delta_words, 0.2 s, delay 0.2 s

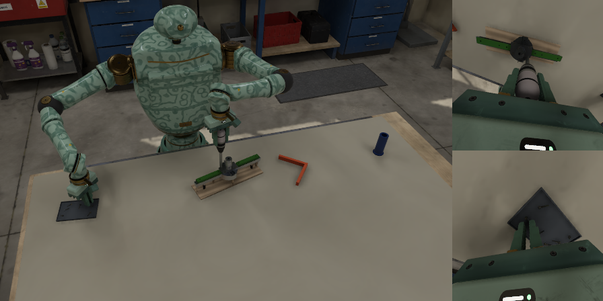R -537 1132 973, 0 100 0, -43 0 -90, 9. L -21 941 1117, 0 100 0, -87 1 -50, 36. Base. Camera 1159, 0 66 75, 100 0 0

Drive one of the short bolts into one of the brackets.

R near 1 cw 1 open 1 L down 4 tipaway 0 close 10
